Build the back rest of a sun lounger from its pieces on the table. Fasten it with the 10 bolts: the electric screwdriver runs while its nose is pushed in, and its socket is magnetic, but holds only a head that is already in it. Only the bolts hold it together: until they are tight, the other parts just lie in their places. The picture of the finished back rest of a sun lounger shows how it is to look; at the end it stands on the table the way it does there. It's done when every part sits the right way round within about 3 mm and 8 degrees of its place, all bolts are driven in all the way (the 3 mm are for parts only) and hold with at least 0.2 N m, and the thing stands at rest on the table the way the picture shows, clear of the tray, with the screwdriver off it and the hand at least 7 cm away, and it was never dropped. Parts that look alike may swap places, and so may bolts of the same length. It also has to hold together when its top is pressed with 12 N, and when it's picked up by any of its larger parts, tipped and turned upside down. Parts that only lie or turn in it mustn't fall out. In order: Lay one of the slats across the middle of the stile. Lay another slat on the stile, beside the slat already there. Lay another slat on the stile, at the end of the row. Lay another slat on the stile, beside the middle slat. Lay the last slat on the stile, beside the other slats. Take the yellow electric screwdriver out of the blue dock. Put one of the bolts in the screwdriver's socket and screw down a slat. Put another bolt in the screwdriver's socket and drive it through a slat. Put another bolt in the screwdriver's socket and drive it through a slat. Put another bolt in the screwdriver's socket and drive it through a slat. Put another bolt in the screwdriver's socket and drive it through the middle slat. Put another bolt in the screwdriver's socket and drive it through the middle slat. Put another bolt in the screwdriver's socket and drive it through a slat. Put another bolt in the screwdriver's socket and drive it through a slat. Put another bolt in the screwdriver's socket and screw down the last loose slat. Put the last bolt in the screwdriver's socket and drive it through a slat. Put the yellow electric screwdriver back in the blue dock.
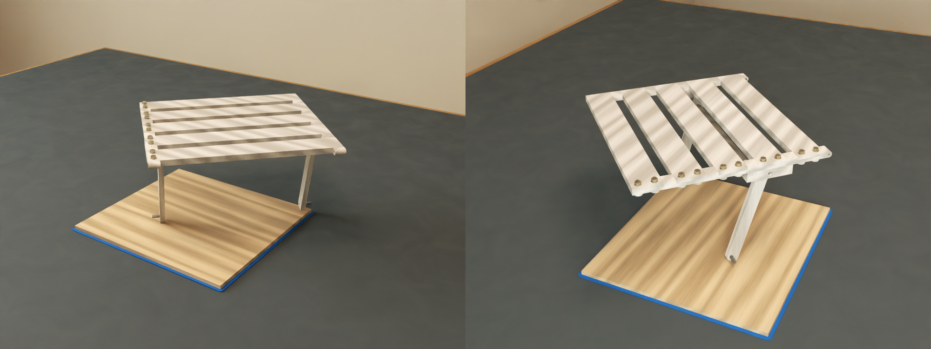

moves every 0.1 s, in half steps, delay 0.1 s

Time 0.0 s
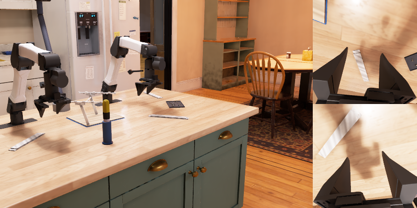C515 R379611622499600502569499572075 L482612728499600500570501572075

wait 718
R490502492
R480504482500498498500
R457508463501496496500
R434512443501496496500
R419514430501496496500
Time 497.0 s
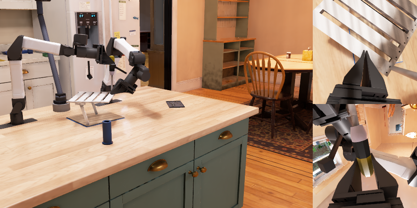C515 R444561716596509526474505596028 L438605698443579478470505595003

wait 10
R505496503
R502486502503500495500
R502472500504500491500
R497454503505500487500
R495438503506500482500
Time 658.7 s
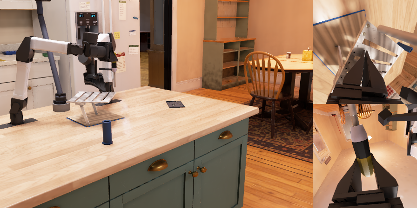C515 R446557717561506579421508561028 L431601708529584454516449416003

L532460558477468509500
L545462580468454513500
L554480596467446516500
L561498599467438518508
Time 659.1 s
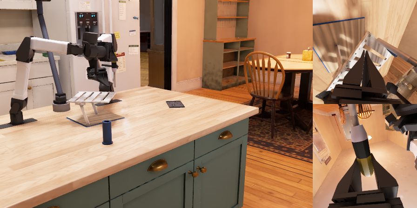C515 R446557717561506579421508561028 L436595718533579449535439429003

L566514594467434518500
L569522587469430519500
L575528579469426519500
L579532568474424520500
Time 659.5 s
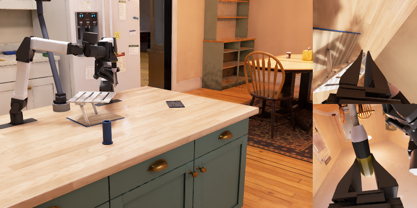C515 R446557717561506579421508561028 L447597733544574449565434461011

L581538558478420519500
L581538549480420521500
L583528541478418521500
L586524538478418521500
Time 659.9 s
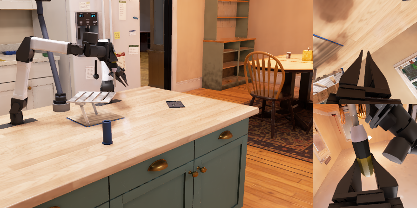C515 R446557717561506579421508561028 L461602743557573463580440505011

L588526536480418521500
L589526533480418519500
L591526529478418519500
L592530526480416519500
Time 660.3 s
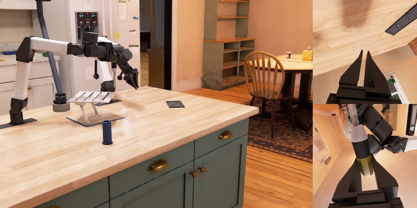C515 R446557717561506579421508561028 L478608751560579488571455554011

L588532527480418519500
L589536529480418519500
L591534529479418517500
L593536530479418517500
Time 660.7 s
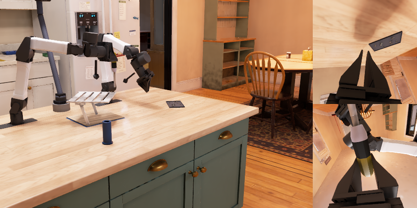C515 R446557717561506579421508561028 L490613756553584505545467583011

L593540532481418517500
L591544533481418517500
L589546531481418517500
L587546530479418515500
